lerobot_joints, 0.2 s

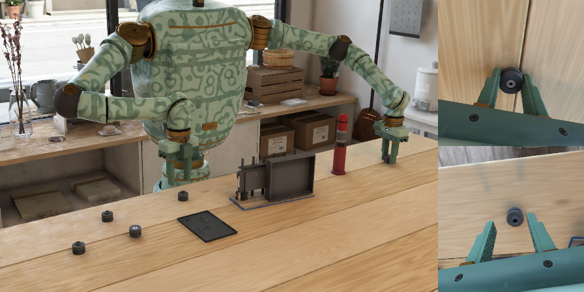R joints 58 58 -76 130 94 -106 97, 347 -230 63, 0 0 -100, -12 99 0, 46. L joints 79 65 -99 69 112 -74 -73, 476 526 19, -1 1 -100, -99 13 1, 30. Torso joints 299. Base. Camera 1655 -979 680, -78 53 -32, 56 83 1
{"right_j1.pos": 58.0, "right_j2.pos": 57.8, "right_j3.pos": -75.8, "right_j4.pos": 129.7, "right_j5.pos": 93.8, "right_j6.pos": -105.8, "right_j7.pos": 96.5, "right_grip.pos": 42, "left_j1.pos": 79.3, "left_j2.pos": 65.2, "left_j3.pos": -98.9, "left_j4.pos": 69.1, "left_j5.pos": 112.1, "left_j6.pos": -73.5, "left_j7.pos": -72.9, "left_grip.pos": 27, "t1.pos": 299.0, "forward.pos": 0.0, "left.pos": 0.0, "turn_left.pos": 0.0}

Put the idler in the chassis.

{"right_j1.pos": 58.0, "right_j2.pos": 57.8, "right_j3.pos": -75.8, "right_j4.pos": 129.7, "right_j5.pos": 93.8, "right_j6.pos": -105.8, "right_j7.pos": 96.5, "right_grip.pos": 42, "left_j1.pos": 80.4, "left_j2.pos": 65.8, "left_j3.pos": -98.6, "left_j4.pos": 70.2, "left_j5.pos": 112.3, "left_j6.pos": -75.2, "left_j7.pos": -71.7, "left_grip.pos": 18, "t1.pos": 299.0, "forward.pos": 0.0, "left.pos": 0.0, "turn_left.pos": 0.0}
